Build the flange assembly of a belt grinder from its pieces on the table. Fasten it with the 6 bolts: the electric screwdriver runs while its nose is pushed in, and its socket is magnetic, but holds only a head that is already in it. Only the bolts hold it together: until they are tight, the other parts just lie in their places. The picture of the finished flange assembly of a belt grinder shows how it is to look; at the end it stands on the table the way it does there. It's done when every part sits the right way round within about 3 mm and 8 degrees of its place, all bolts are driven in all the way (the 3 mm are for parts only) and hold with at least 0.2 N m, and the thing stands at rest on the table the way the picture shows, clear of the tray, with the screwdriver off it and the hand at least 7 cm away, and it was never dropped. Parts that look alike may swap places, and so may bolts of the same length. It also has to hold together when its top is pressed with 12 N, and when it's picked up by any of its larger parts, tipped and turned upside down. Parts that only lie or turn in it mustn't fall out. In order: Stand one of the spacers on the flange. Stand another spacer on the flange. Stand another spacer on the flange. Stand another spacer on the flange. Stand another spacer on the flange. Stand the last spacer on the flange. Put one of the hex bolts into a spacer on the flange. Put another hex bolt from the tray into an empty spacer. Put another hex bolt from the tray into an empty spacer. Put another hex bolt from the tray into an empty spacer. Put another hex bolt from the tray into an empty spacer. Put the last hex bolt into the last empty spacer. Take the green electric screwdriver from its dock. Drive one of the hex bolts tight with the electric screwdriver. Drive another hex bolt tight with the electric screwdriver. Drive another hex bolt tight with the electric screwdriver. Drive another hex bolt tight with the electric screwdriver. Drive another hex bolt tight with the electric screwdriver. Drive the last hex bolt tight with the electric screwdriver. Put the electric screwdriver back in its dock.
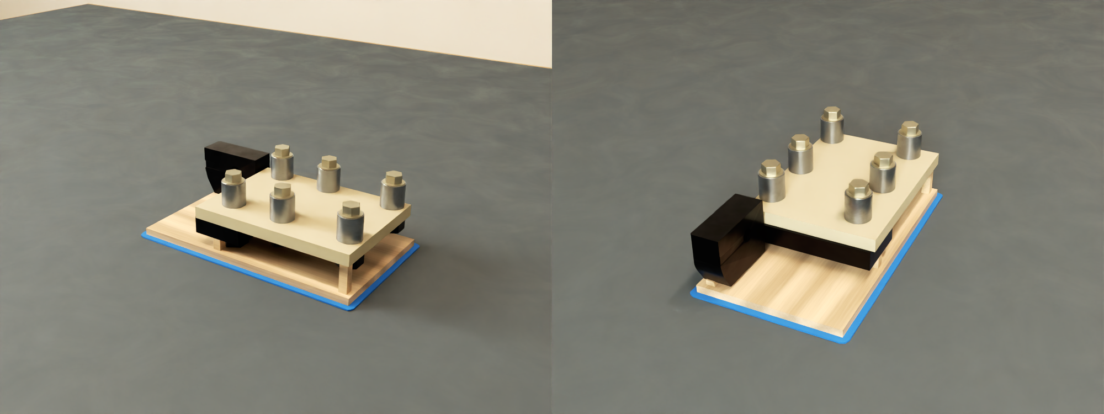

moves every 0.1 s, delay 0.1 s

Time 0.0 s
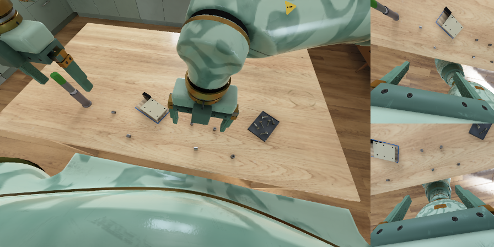C563 R510578288500600500598500481110e582520295 L429563307500600500598500481110e370534275

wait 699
B501501503
B503507514
L499500500 B505517530
B508525545
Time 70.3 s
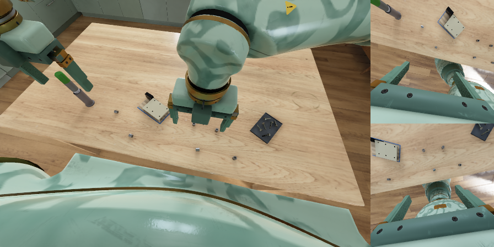C563 R510578288499600500598501481110e582520294 L429562307499600500598501481110e370534276

B510531555
B511535563
R500499499 B510534563
B510532558
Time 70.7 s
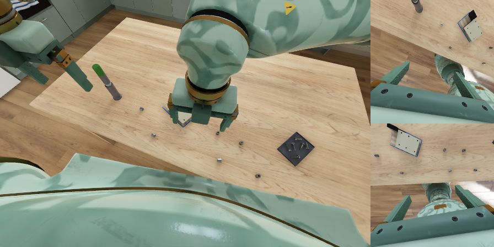C563 R510579288500600500598500481110e586520291 L429563307499600500598500481110e373534277

B509526548
B506519534
B503509516
hold
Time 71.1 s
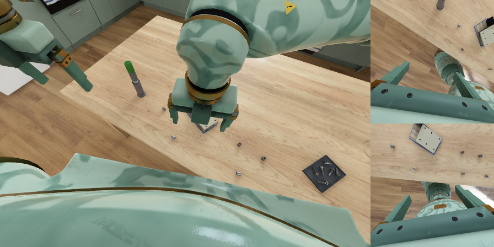C563 R510578288500600500598500481110e584519294 L429563307500600500598500481110e371534275

hold
hold
hold
hold
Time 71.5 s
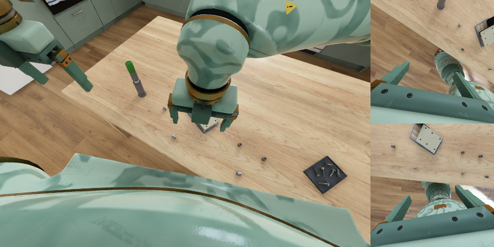C563 R510578288500600500598500481110e582520295 L429563307500600500598500481110e370534275

hold
hold
hold
hold
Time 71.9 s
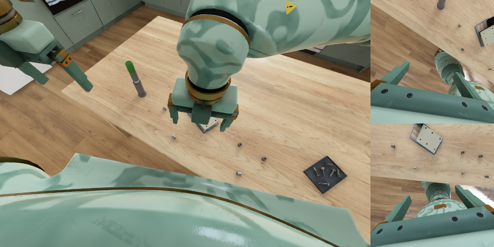C563 R510578288500600500598500481110e582520295 L429563307499600500598500481110e370534275

hold
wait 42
R500500499
R500501498498502501500
R500503495495505503500e506505499
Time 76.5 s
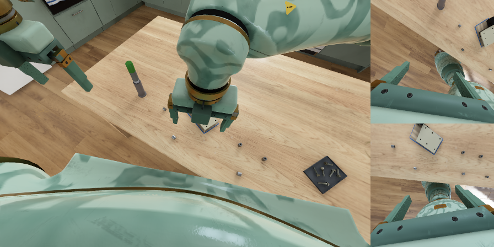C563 R510579288500600500598500480110e582520295 L429563307500600500598500481110e370534275

R499505493492507504500e509506498
R499507491489510506500e512510498 Le500500500
R498508488485513507500e516514497
R496507487482516508500e518517496
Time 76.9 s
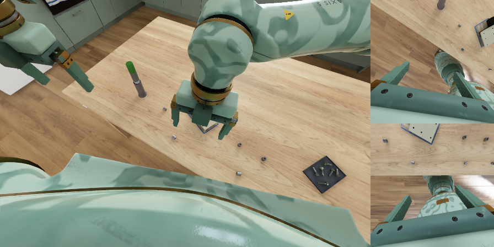C563 R510582285492599486594503467110e586523295 L429563307499600500598500481110e370533275

R494505487480520510500e520518494
R492504486476524511500e524522492
R490501488472528511500e525524489
R489498493469532511500e527525486
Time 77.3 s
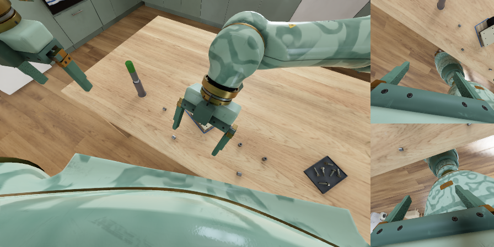C563 R506583278468586461578500437110e594531292 L429562307500600500598500481110e370534275

R488496499466536511500e528526483
R489495509463540510500e529528479
R493496521460544509500e530528475
R498499532457547508500e530527471
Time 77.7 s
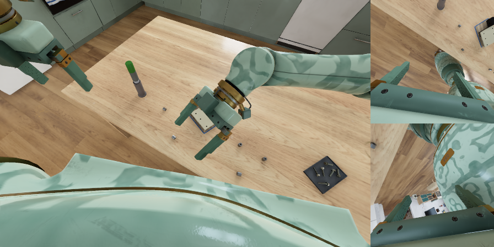C563 R501582280431554452535467412110e606542285 L429562307500600500598500481110e370534275

R505502543455548507500e527522470
R513503552454549506500e524516471
R520502560455549506500e522510473
R527500564455548507500
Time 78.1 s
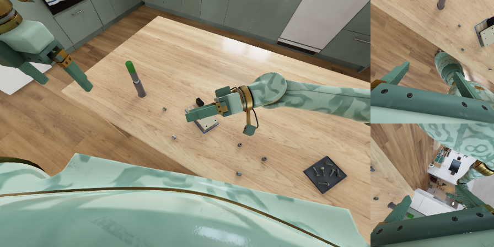C563 R504582301404524489485416448110e617551272 L429563307500600500598500481110e370533275

R534499564456548509500
R542502560457547510500
R551509554456546511500
R558518545456546512500
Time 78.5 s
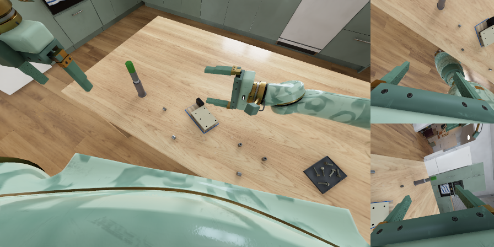C563 R521584328413523543488404526110e624551263 L429562307500600500598500481110e370534275

R563525533458546512500e511494484
R565530518460544511500
R565534505461543511500
R562535493462543510500
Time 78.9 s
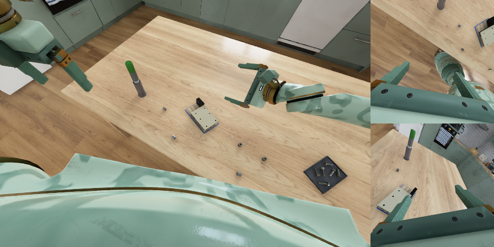C563 R549596340447548570539441571110e629547256 L429562307500600500598500481110e370534275

R559534481464542509500
R553531471467539507500
R546527464469536506500
R539522460471533505500
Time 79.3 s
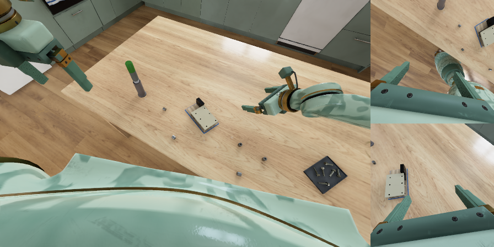C563 R574610330479578558584484551110e633545249 L429562307500600500598500481110e370534275

R533518458473529503500e504497488
R527513458476526502500
R522509459478524501500
R517506462480520500500
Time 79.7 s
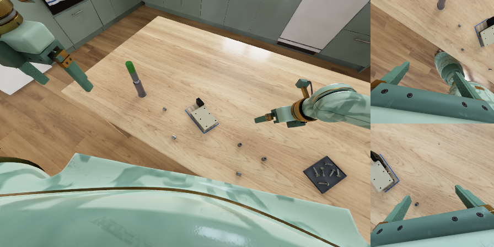C563 R588618312494595530599502512110e635544243 L429563307500600500598500481110e370534275

R514502468483516499500
R510500472486513499500e502500494
R507500476489511499500
R505499482492508499500
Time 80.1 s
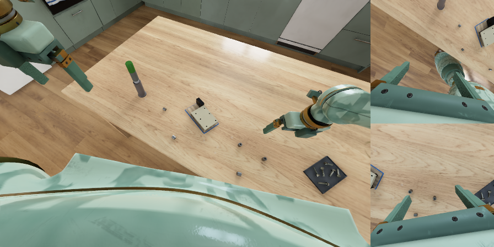C563 R593619298499600507599502488110e636542240 L429563307499600500598500481110e370533275

R503498489494505500500
R502499494496503500500
hold
hold
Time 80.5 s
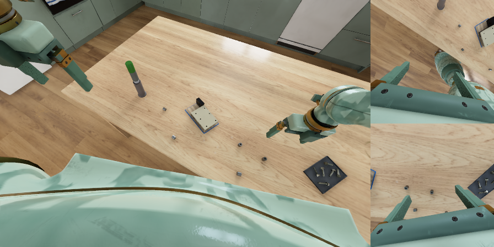C563 R595619294500600500598500480110e636542239 L429562307500600500598500481110e370534275

hold
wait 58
L502501500
L506503499
L513506499
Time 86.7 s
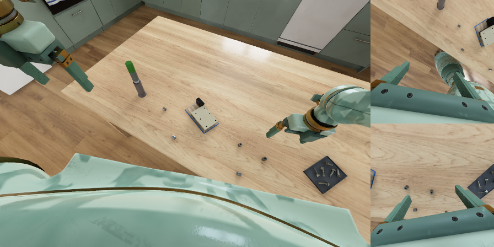C563 R595619294500600500598500481110e636542239 L430563307500600500598500481110e370534275

L521511499
L526515499500500500487
L528518499
L529518499500500500480
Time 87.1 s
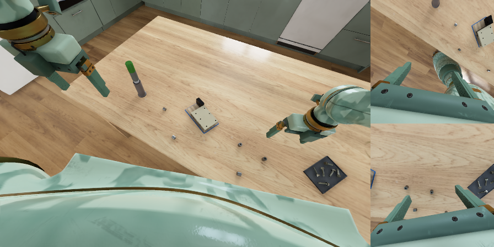C563 R595619294500600500598500481110e636542239 L439568307499600500598501481097e374536283

L529517499
L527518500500499499485e520516524
L527520499499498499500
L526520499496495500485
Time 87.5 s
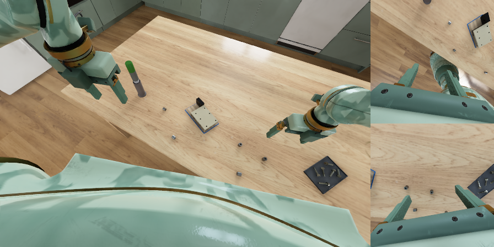C563 R595619293500600500598500481110e636541239 L452577307499600499598501482067e382541295

L524521499494491500500
L524522499492488500486
L524523500490486500500e522519512
L524524500489486500490
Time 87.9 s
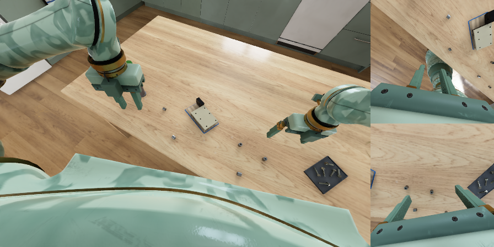C563 R595619293500600500598500481110e636542239 L463586306499599488600501497038e392548303

L523526500490486499500
L521527500490485498500
L518526500490485497500e510526497
L518527500490485497500
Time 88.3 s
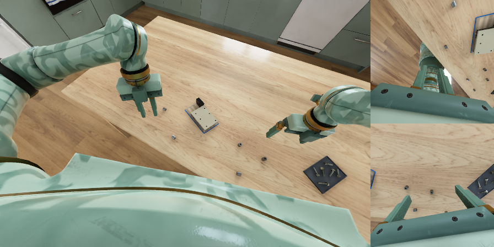C563 R595619294500600500598500481110e636542239 L473599307504596472598501519028e400558306

L517528500490486497500
L517529500491486496500
L516529500491485495500
L514530500491485494500e502527483
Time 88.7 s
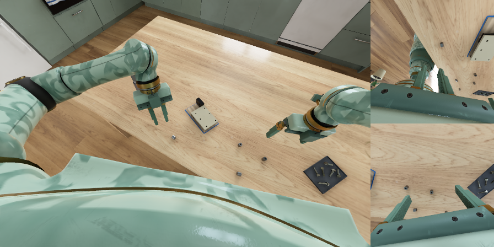C563 R595619294500600500598500481110e636542239 L481611306516590460592501539028e404569304

L510532501491485494500
L508533501492485494500
L507532502492485494500
L506531502492485493500
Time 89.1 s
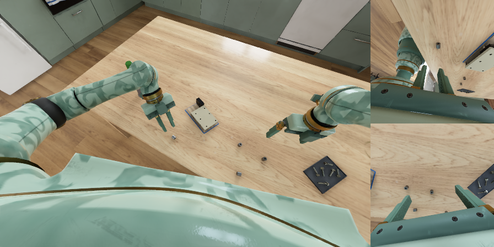C563 R595619294500600500598500481110e636542239 L486625307533582453581501559028e405580297

L505532501493485492500
L504531500494486493500e499521477
L502527500496490495500
L500521501498493497500
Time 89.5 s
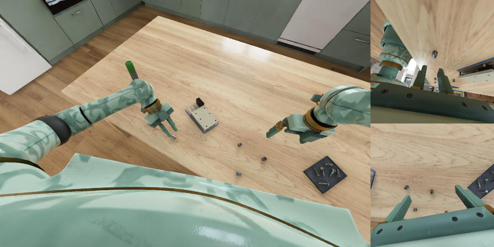C563 R595619294500600500598500481110e636542239 L488639307551572453567501574028e405588288

L499514500499496498500
L499507500
hold
L500500500
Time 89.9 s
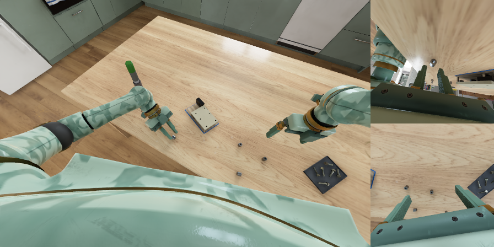C563 R595619294500600500598500481110e636542239 L488644307555570454564501577028e405591284

hold
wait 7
L499502500
L499505499
L499508499
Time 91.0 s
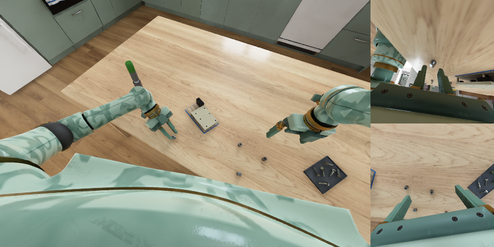C563 R595619294500600500598500481110e636542239 L488645307554570454564501577028e405592284

L499509499
L500508499501501500500
L500506499
L500503499500500500500
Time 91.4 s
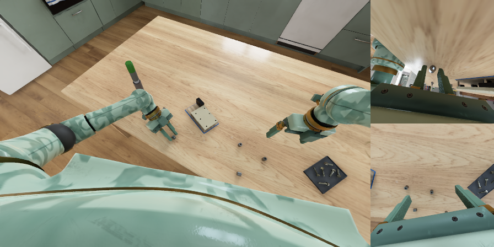C563 R595619294500600500598500481110e636542239 L488649306554571454565500576028e406593283

hold
hold
L500499500500500500472
hold
hold
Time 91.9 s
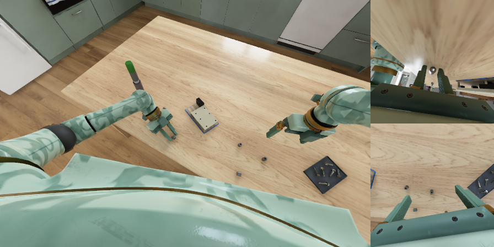C563 R595619294500600500598500481110e636542239 L488649306554570454564500577019e407593283

hold
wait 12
L500496500
L500492500501500501500
L501487501503502503500
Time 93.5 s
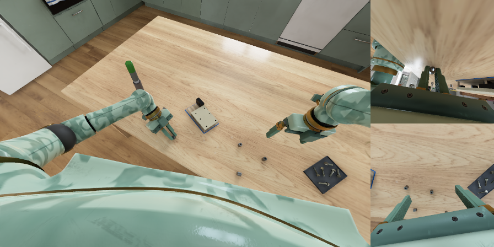C563 R595619294500600500598500481110e636542239 L488649306554570454564500577015e406593283

L503485502505504505500
L506485505507507508500
L509487508510508510500
L512489511511509511500
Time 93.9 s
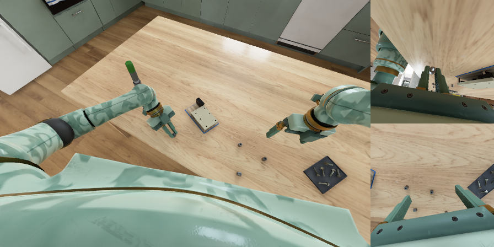C563 R595619294500600500598500481110e636542239 L489643308546578457569500573015e407590288

L513491513512509511500
L514493514513509511500e526495519
L514494513513509510500
L515494513513509510500
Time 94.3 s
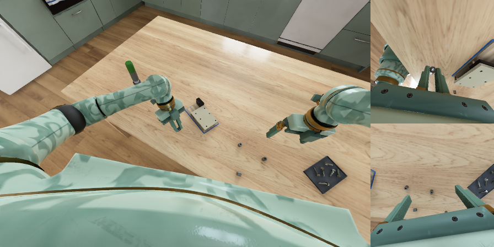C563 R595619294500600500598500481110e636542239 L495639313526591467578500562015e416587297

L515495514513509509500
L514495514514509508500
L513496514514509508500
L513497514514508508500
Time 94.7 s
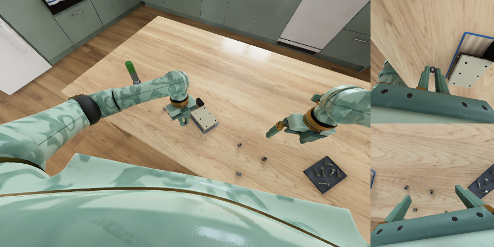C563 R595619294500600500598500481110e636542239 L501637319510598484586500551015e428584304

L514497514515508507500
L514496513515509506500
L514496512515509506500
L514496513515509506500
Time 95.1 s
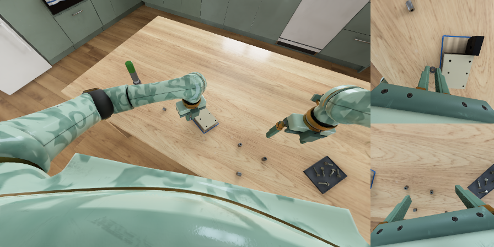C563 R595619294500600500598500481110e636542239 L507636326498600506592500539015e438582307

L514498513516509505500
L514499514516509504500
L514500514516509504500
L514500514516509503500
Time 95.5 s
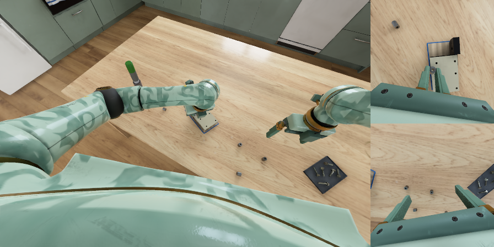C563 R595619294500600500598500481110e636542239 L514635332492595529597500526015e446581307

L515500514516509503500
L515500514516509502500
L515501513516509501500
L513502511516509501500
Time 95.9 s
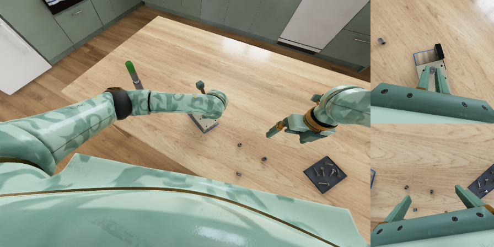C563 R595619294500600500598500481110e636542239 L520635338493585552599500513015e452581307

L510504510514508501500
L508507507510506500500
L505509504506504499500
L501508502
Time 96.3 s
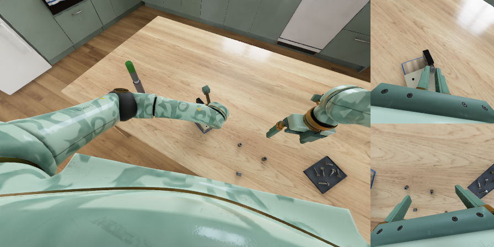C563 R595619294500600500598500481110e636542239 L525637343499572569600500501015e455582306

L499506501
L499504499500500500500
hold
hold
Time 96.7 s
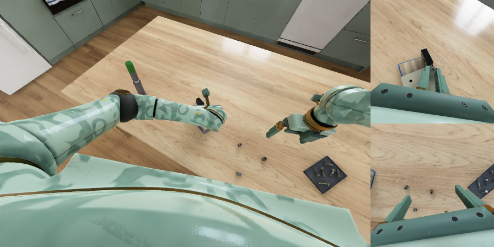C563 R595619294500600500598500481110e636542239 L526640344501571571600500500015e455582305

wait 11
L500500500
L500501501
L500502501
hold
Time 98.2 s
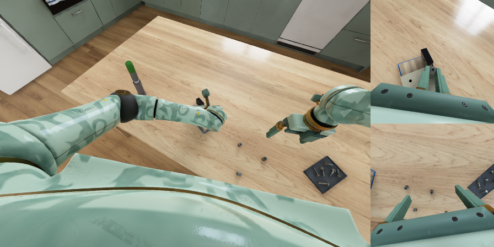C563 R595619294500600500598500481110e636542239 L526640344501571571600500500015e455582305

L500500499
L501500499500500500514
hold
hold
